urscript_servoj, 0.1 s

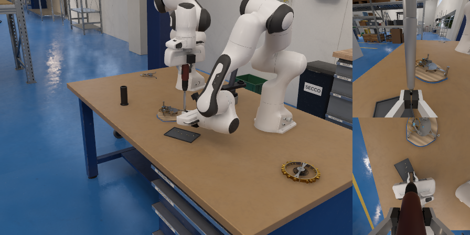R joints 16 31 47 90 -23 70 -23, 462 180 305, -1 0 -100, -100 0 1, 35. L joints -29 29 24 145 90 72 8, 458 191 102, 17 -98 -11, -98 -18 0, 2. Camera 1313 1358 713, -52 -76 -40, -83 56 2
servoj([0.2744, 0.5431, 0.8202, 1.5671, -0.4088, 1.2131, -0.4056]) # right
rq_move(143) # right
servoj([-0.5042, 0.5126, 0.4183, 2.5299, 1.5723, 1.2597, 0.1339]) # left
rq_move(250) # left

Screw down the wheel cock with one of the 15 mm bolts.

servoj([0.2748, 0.5448, 0.8189, 1.5701, -0.4101, 1.2089, -0.4048]) # right
rq_move(255) # right
rq_move(255) # left
